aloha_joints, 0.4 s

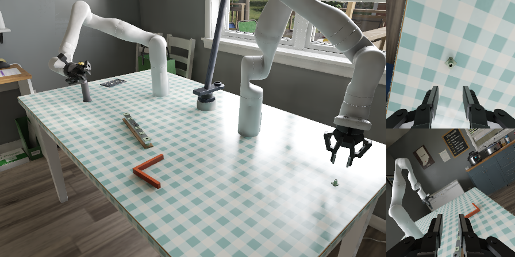R joints -40 67 -38 92 -55 76 110, 541 -181 1004, 0 100 8, 85 4 -53, 22. L joints -50 40 49 110 -40 49 100, 116 745 846, 0 -1 -100, 34 -94 1, 35. Camera 981 1032 1339, -59 -68 -44, -76 65 -1
[-0.871, 0.698, 0.856, 1.923, -0.695, 0.859, 1.751, 0.41, -0.705, 1.178, -0.659, 1.612, -0.960, 1.332, 1.916, 0.26]

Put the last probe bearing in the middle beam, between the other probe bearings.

[-0.877, 0.701, 0.844, 1.935, -0.707, 0.837, 1.764, 0.41, -0.705, 1.178, -0.659, 1.611, -0.960, 1.333, 1.915, 0.26]
